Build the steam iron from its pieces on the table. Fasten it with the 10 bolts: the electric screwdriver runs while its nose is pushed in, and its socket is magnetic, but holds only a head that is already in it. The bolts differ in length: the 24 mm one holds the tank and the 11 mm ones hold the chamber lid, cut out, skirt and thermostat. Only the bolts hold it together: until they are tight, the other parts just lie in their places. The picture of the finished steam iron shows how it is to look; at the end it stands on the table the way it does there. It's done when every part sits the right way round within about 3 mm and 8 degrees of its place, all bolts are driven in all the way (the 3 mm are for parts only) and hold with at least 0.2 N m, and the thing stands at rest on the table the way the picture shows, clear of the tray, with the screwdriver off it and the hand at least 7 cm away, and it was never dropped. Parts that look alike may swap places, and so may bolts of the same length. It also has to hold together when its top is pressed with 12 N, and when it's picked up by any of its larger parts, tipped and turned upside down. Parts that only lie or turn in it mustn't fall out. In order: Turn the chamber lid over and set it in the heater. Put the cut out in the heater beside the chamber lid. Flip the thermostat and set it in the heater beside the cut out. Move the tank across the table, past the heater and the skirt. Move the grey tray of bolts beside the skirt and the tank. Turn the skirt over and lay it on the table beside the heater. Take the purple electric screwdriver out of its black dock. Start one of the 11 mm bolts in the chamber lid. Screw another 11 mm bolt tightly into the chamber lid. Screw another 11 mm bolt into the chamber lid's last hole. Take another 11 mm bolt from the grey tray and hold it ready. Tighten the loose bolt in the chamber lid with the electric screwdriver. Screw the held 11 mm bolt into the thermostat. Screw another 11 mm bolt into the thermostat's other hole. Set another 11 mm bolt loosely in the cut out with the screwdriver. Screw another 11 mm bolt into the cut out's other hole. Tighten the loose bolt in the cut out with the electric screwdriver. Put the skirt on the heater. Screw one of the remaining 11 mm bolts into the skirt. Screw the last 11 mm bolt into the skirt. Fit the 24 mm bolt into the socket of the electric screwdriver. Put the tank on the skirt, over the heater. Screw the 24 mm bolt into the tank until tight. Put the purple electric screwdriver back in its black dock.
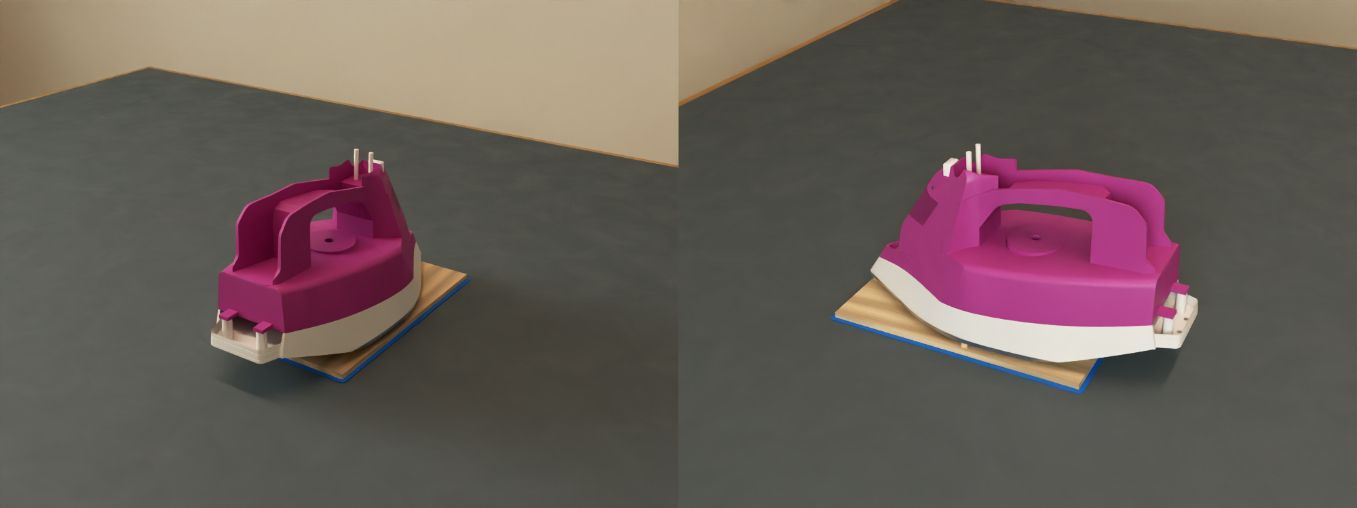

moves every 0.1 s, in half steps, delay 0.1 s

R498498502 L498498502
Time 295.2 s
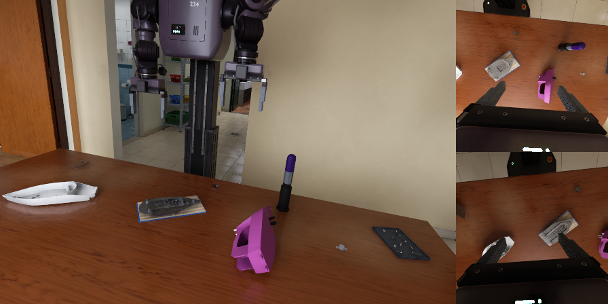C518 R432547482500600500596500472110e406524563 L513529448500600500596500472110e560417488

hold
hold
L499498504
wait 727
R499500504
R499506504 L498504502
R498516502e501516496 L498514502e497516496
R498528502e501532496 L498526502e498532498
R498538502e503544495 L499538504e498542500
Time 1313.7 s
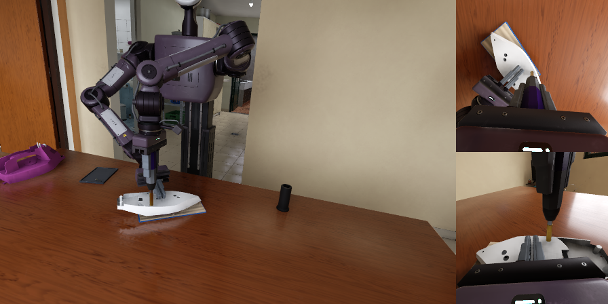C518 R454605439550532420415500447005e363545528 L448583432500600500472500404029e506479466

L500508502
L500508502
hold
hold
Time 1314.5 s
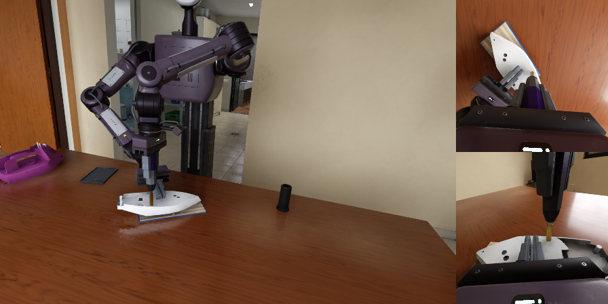C518 R454605439550532420415500447005e363545528 L448583432500600500472500404029e506480466

hold
hold
hold
hold
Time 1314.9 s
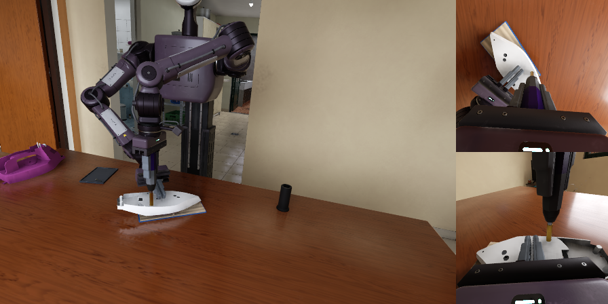C518 R454605439550532420415500447005e363545528 L448583432500600500472500404029e506480466

hold
hold
hold
hold
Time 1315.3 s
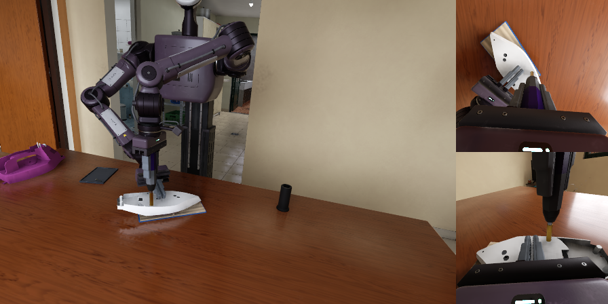C518 R454605439550532420415500447005e363545528 L448583432500600500472500404029e506480466

hold
hold
hold
L500502502
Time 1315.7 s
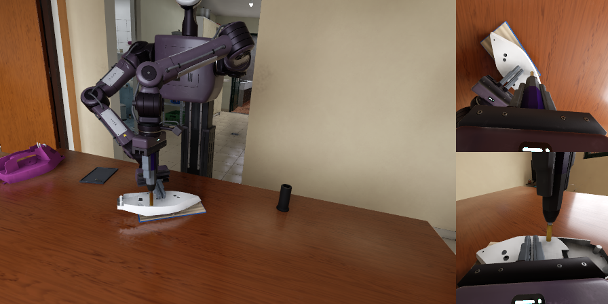C518 R454605439550532420415500447005e363545528 L448583432500600500472500404029e506480466

L500498502
L501498504
L501498504
L501498504
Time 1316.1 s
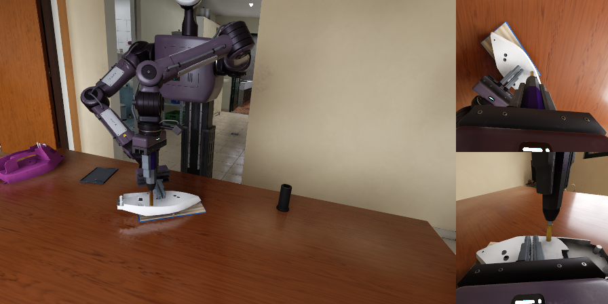C518 R454605439550532420415500447005e363545528 L448583432500600500472500404029e506479466

L501498504
hold
hold
hold
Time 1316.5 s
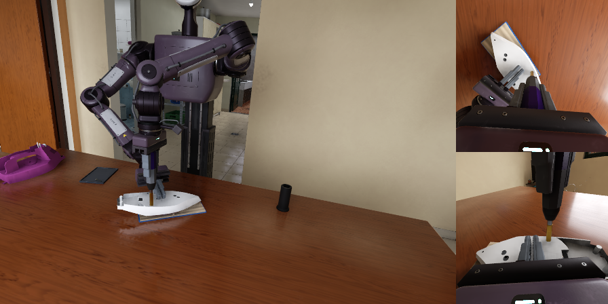C518 R454605439550532420415500447005e363545528 L448582432500600500472500404029e506479466

hold
hold
hold
hold
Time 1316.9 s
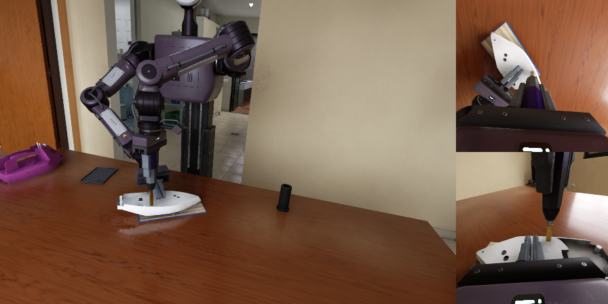C518 R454605439550532420415500447005e363545528 L448582432500600500472500404029e506479466

hold
hold
hold
hold
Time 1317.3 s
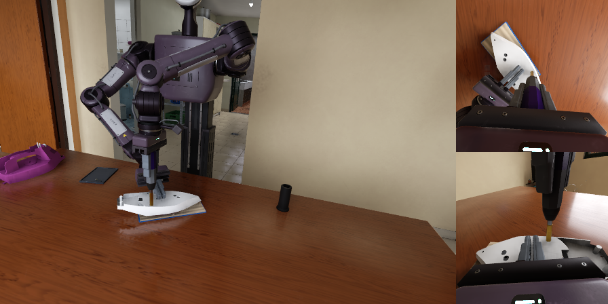C518 R454605439550532420415500447005e363545528 L448582432500600500472500404029e506479466

hold
hold
hold
hold
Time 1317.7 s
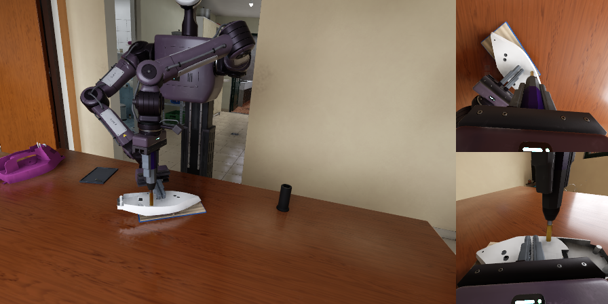C518 R454605439550532420415500447005e363545528 L448582432500600500472500404029e506479466

hold
hold
hold
hold
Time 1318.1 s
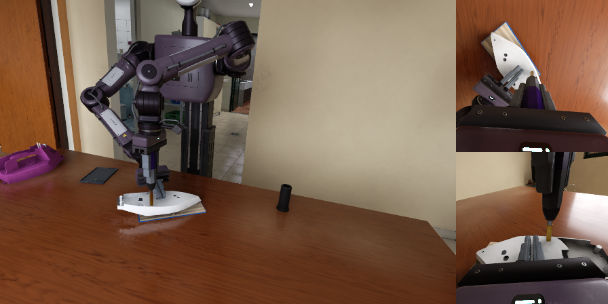C518 R454605439550532420415500447005e363545528 L448582432500600500472500404029e506479466

hold
hold
hold
hold
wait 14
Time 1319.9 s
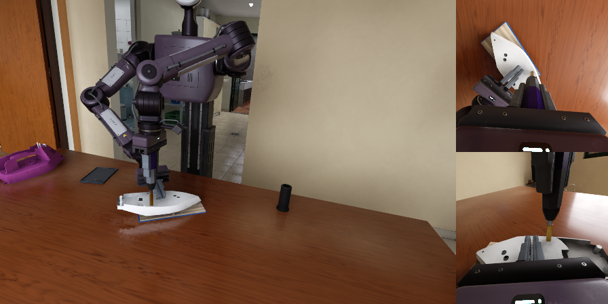C518 R454605439550532420415500447005e363545528 L448582432500600500472500404029e506479466

hold
hold
hold
hold
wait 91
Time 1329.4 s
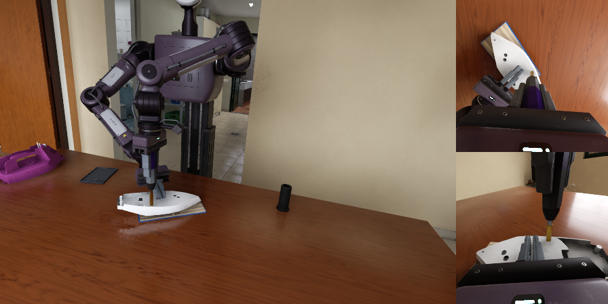C518 R454605439550532420415500447005e363545528 L448582432500600500472500404029e506479466

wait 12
L500498502
L500496502
R500500502 L500494502
R500510502
R500518502
R501520504
R499520506
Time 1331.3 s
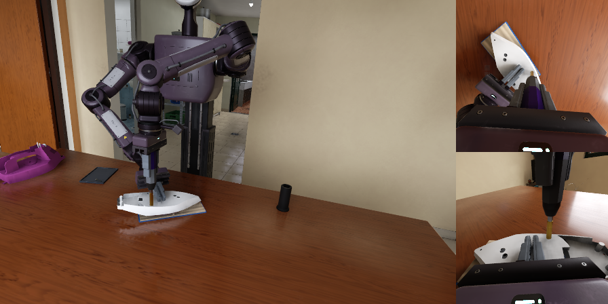C518 R455608439551531420415500447005e364546528 L448582432500600500472500404029e506479466

R497528508
R495534511 L500492502
R493540511 L500486502
R493546511 L500478502
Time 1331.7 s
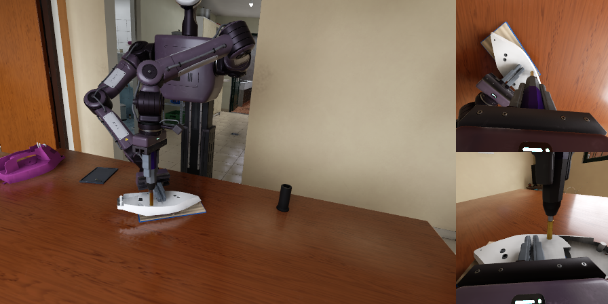C518 R455608439551527418415500447005e366547528 L448582432500600499472499404029e506479466

L500472502
L500464502
L500458502
L500450502e493472507
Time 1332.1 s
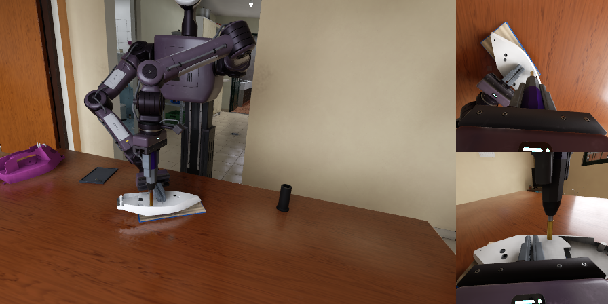C518 R455608438552525418415500447004e366548529 L448582432500600499472499404029e507479466

Re507498495 L500446502
L500458502
L500480500
L499494496
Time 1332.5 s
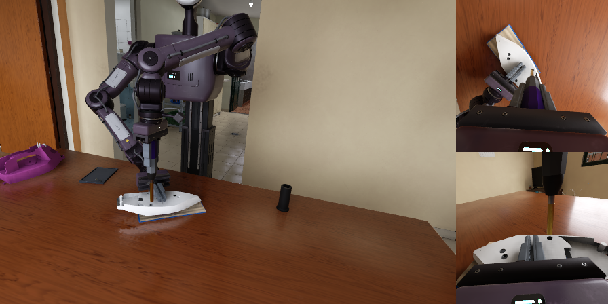C518 R455608438551525418415499447005e367547528 L448574433500600499472499404029e507474467

hold
hold
L502498500
hold
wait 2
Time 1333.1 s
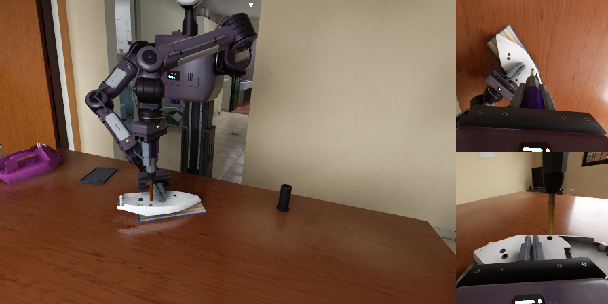C518 R455608438551525418415500447005e367548528 L448574432500600500472500404029e507474468

hold
hold
hold
hold
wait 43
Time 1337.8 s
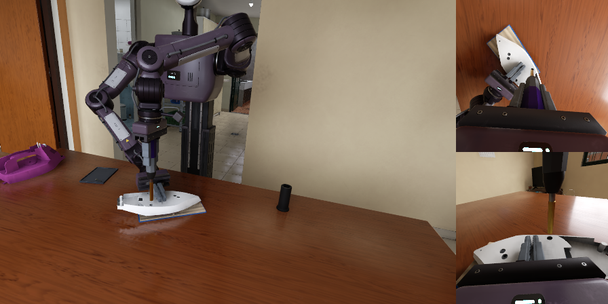C518 R455608438551525418415500447005e367547528 L448573432500600500472500404029e507474468

hold
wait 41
R491542511
R491528509
R493514509
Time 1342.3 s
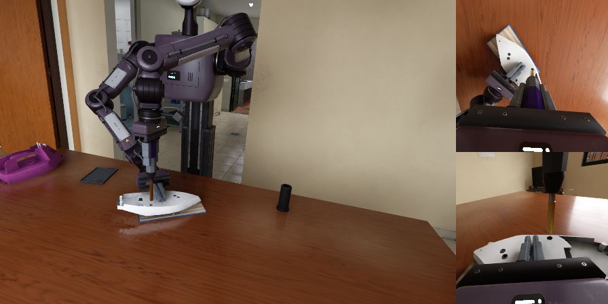C518 R455608438551525418415500447005e367547528 L448573432500600500472500404029e507474468

R493496507
R491482511506500503500
R483470524
R473470542
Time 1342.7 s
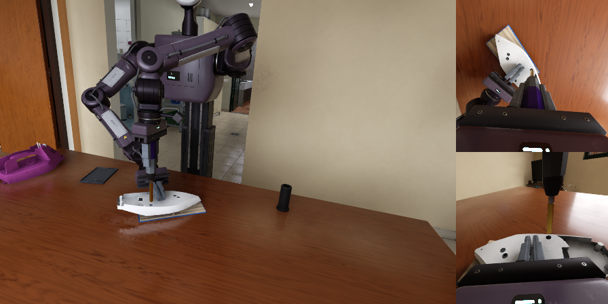C518 R454606439551531420415500447005e363545528 L448574431500600500472500404029e507474468

R467472557
R467474557
R474482544
R478488531506502497500
